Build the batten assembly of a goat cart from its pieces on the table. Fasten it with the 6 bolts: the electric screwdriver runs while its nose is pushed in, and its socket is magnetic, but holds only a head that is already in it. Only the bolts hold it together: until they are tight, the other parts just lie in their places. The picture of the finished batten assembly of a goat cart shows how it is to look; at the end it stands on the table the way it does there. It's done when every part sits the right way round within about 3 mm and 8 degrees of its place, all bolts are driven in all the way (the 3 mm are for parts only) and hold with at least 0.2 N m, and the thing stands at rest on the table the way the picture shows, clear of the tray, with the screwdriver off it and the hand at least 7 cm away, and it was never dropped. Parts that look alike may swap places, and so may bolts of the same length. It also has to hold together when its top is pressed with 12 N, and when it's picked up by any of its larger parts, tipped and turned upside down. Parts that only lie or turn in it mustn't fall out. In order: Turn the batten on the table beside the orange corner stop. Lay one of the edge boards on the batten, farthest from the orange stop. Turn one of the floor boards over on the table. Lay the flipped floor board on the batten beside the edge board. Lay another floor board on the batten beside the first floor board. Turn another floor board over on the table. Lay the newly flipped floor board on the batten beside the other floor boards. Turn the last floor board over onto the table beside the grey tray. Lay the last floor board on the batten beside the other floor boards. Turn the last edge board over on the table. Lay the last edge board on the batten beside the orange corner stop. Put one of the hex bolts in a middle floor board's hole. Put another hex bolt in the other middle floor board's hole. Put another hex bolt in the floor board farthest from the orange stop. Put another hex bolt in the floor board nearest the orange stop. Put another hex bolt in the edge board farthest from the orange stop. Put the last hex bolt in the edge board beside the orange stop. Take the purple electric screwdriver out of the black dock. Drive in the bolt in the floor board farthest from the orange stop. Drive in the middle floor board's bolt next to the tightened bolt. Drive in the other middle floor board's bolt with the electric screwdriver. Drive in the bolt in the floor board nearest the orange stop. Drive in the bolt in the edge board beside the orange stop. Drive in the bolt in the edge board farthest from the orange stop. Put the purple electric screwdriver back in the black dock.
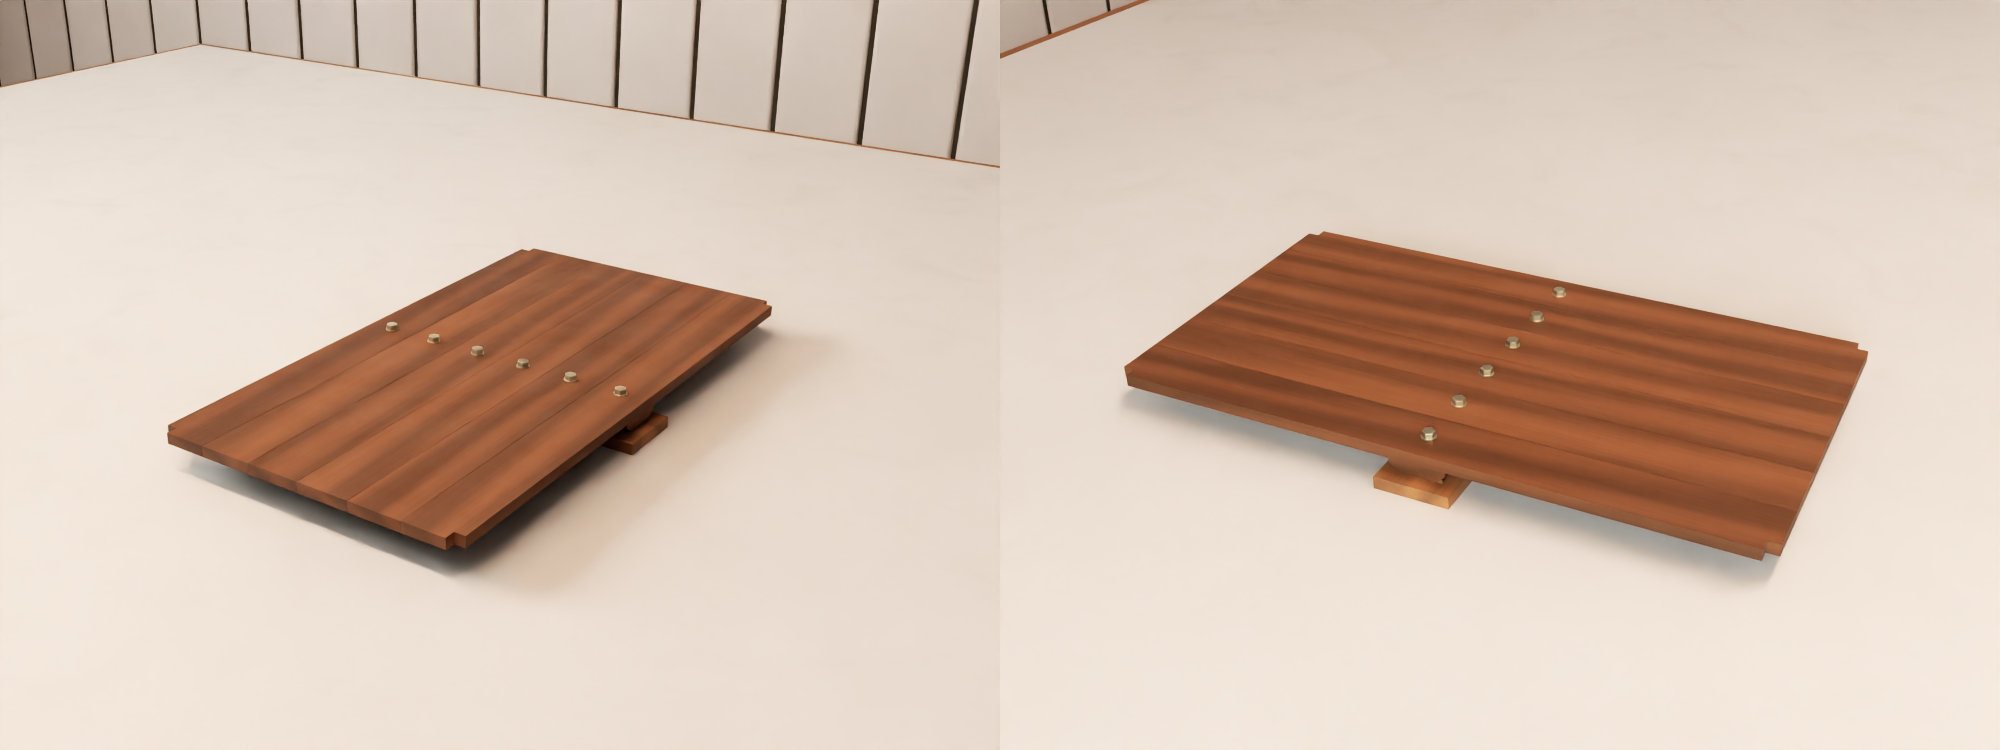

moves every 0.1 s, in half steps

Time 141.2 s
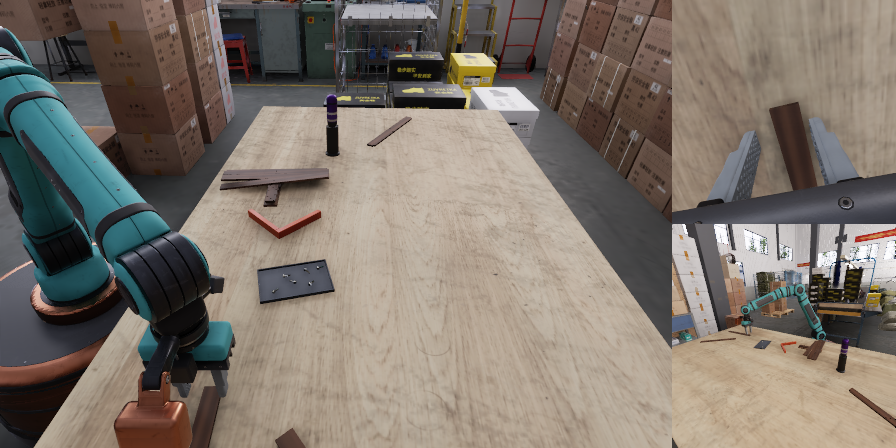C535 R448641339500600500600500499046

R498500504
R498504508500498500500
R500508508
R502510508
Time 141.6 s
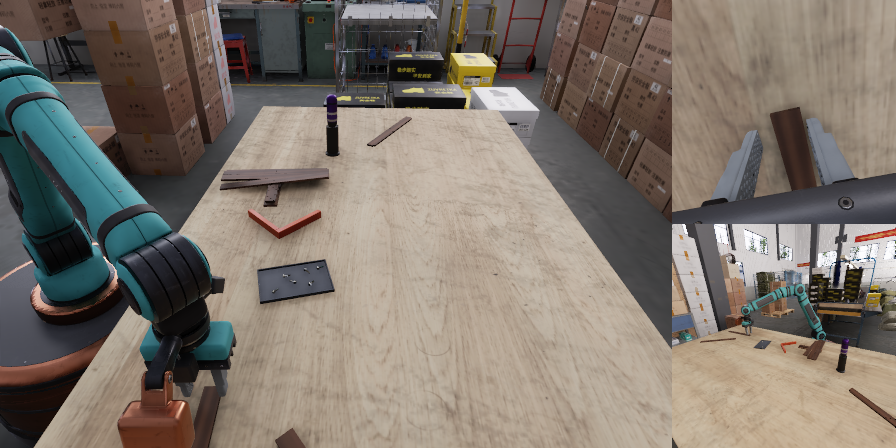C535 R448642340500600500600500500042

R502508506
R502508506
R502506504
R500508502
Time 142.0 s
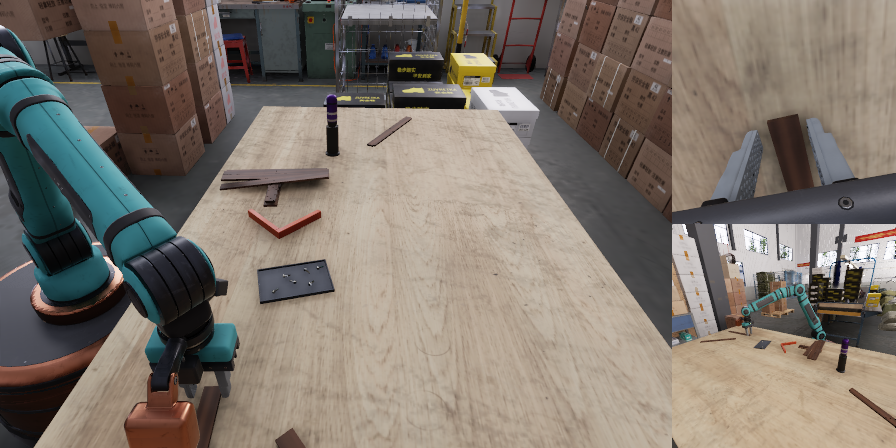C535 R449644341500600500600500500042

R498508502
R498508502
R500508502
R500510502
